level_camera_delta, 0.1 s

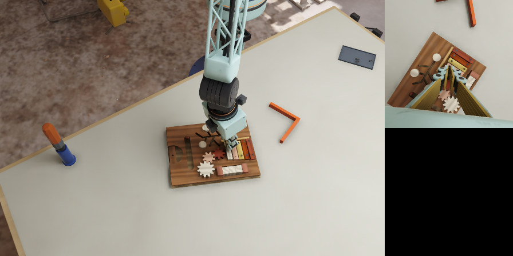R 120 1040 620, 17 98 9, 53 -2 -85, 6. Base. Camera 1103, -1 83 55, 100 1 0

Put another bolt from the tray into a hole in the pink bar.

R500501500500500500494
